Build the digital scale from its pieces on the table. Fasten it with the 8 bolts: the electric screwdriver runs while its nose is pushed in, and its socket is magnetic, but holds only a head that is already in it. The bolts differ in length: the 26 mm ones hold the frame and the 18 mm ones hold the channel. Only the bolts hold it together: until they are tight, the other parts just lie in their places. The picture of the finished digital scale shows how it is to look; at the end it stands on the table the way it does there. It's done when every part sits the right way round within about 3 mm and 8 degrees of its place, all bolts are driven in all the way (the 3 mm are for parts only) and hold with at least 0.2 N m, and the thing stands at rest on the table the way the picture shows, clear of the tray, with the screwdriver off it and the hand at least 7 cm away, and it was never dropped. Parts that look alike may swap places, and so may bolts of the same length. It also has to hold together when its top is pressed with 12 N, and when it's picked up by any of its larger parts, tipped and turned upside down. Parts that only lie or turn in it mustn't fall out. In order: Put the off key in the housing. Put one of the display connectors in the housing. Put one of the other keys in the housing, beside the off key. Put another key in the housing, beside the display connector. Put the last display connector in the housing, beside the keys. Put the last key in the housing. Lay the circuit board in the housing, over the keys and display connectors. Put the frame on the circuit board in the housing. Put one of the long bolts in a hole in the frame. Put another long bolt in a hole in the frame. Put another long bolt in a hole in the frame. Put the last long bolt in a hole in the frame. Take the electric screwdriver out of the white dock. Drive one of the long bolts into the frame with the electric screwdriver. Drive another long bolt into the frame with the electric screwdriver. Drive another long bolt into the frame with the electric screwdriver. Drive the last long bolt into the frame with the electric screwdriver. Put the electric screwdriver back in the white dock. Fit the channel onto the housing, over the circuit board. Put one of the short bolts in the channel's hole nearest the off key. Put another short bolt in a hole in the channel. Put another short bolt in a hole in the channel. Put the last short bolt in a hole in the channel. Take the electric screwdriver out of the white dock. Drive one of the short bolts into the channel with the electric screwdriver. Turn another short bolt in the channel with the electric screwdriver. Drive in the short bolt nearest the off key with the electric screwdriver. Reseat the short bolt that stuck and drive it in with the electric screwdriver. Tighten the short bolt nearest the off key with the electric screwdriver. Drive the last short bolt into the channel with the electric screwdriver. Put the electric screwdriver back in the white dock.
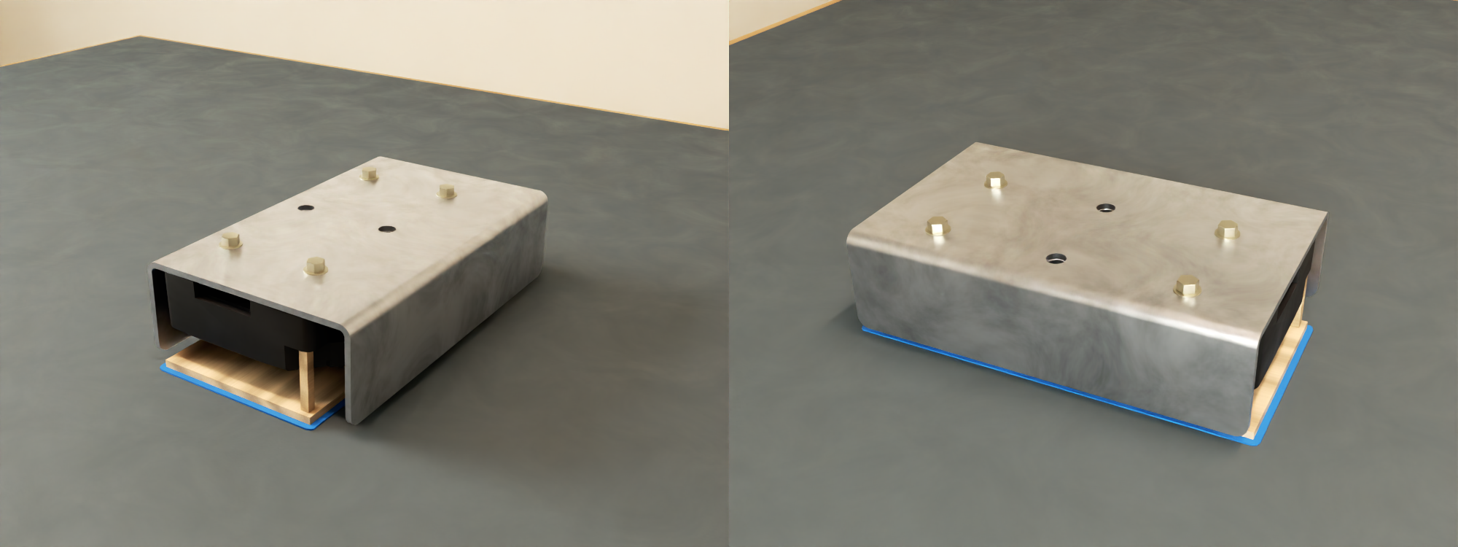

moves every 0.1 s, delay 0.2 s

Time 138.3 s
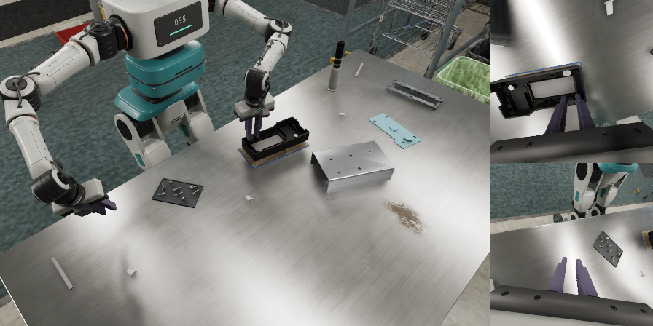C545 R405724426517587546591469526022e356647458 L510728514499599515413506452021e531660576

L500502500
hold
L500503500
hold
hold
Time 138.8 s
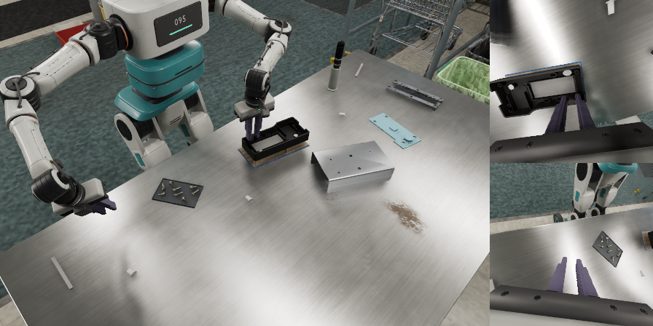C545 R405724426517588545591469526022e356647458 L510728514499599515413507451021e531660575

hold
hold
Le496518502
hold
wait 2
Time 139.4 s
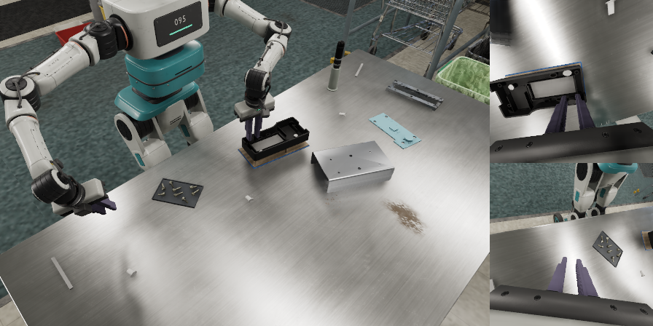C545 R405724426517587546591469526022e356647458 L510728513499599515413507451021e530664576

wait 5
L500501500
L500499501
hold
L499499500
hold
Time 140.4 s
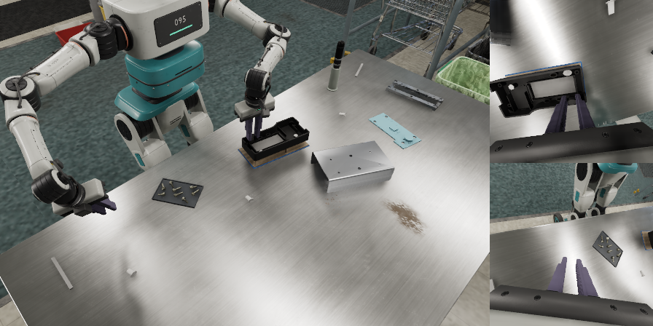C545 R405724426517587546591469526022e356647458 L510728514499599515413507451021e530664576

L500501500
L500502500
L500503500
hold
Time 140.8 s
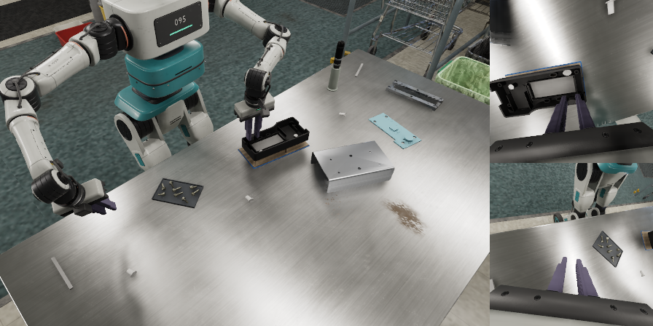C545 R405724426517588545591469526022e356647458 L510728514499599515413507451021e530664576

hold
hold
hold
Le495516501
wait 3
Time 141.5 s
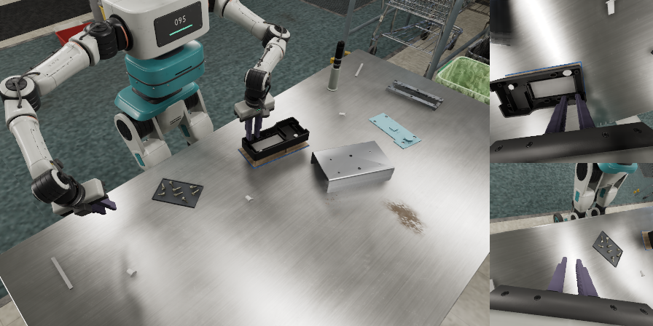C545 R405724426517587546591469526022e356648458 L510728514499599516413507451021e529668576

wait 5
L500501500
L500499500
hold
L500499500
L500500500
L500502500
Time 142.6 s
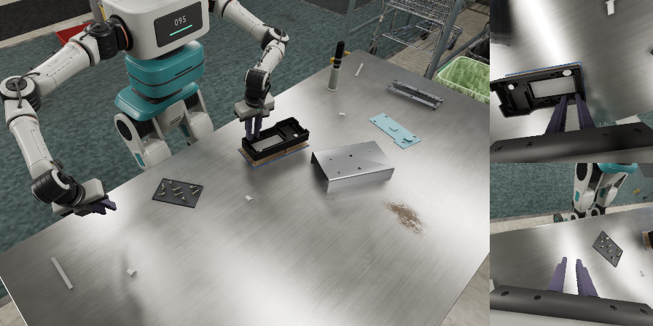C545 R405724426517587546591469526022e356648458 L510728514499599515413507451021e529668576

hold
L500502500
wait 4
Le494513501
hold
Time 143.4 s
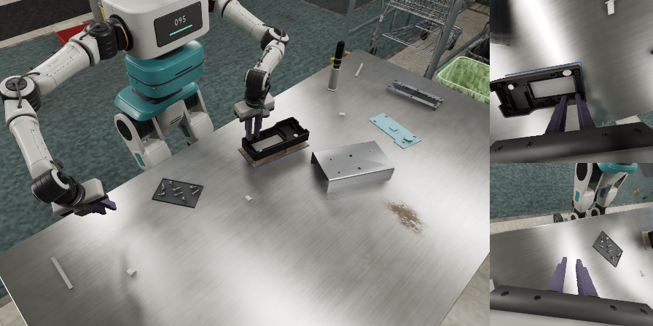C545 R405724426517588545591469526022e356647458 L510728514499599516413507451021e529668576

hold
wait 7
L500500501
L499499501
hold
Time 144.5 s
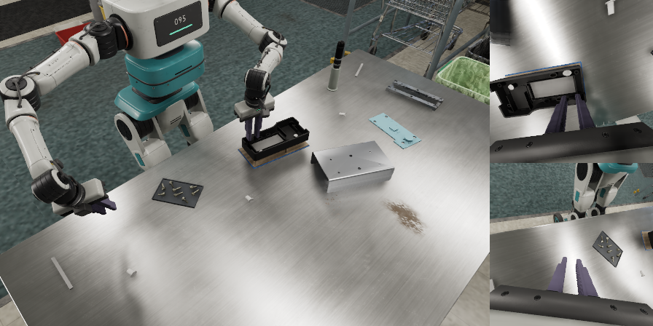C545 R405724426517587545591469526022e356647457 L510728513499599515413507451021e527671576

hold
L500501500
L500502500
L500502500
L500503500
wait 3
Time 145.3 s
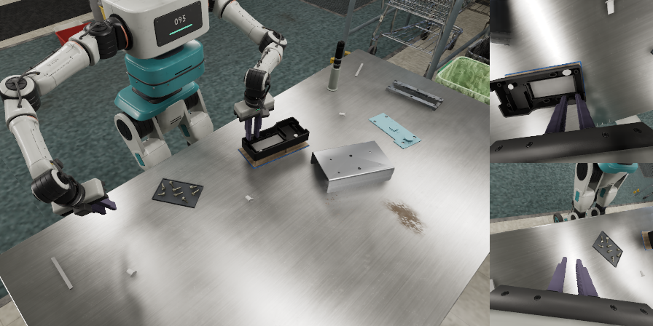C545 R405724426517588545591469526022e356647458 L509728514499599516413507451021e527671576

hold
Le494512500
hold
hold
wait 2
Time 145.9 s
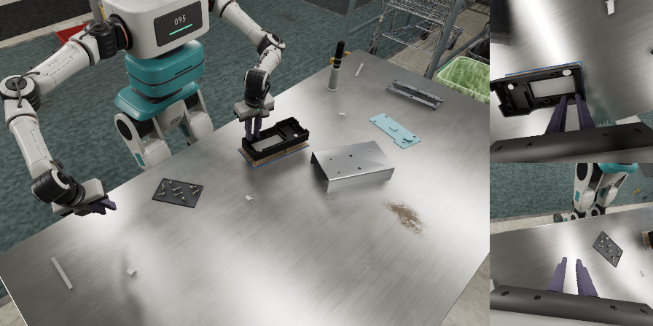C545 R405724426517587546591469526022e356647457 L509728514499599516413507451021e526674575

hold
hold
hold
L500502500
L500500500
L500499500
hold
hold
L500501499
L500502499
L500502500
L500502500
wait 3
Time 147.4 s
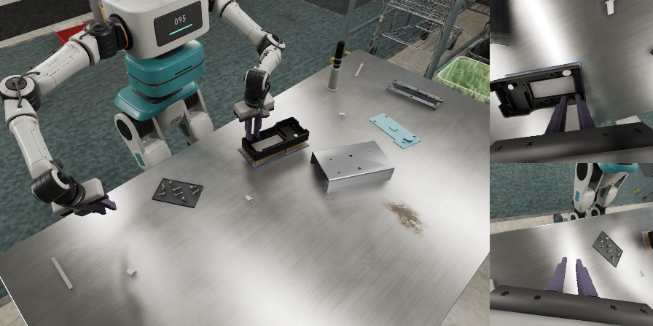C545 R405724426517588545591469526022e356647457 L509728513499599516413507451021e525674575

hold
Le494511500
hold
hold
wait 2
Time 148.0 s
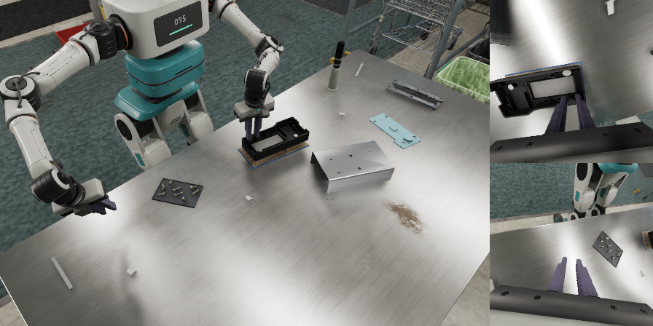C545 R405724426517587545591469526022e356647457 L510728513499599515413507451021e524676575

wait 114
L500499501
L500498501499500500500
L500498500497501500500
L500500500495501500500
L500500500493501501500
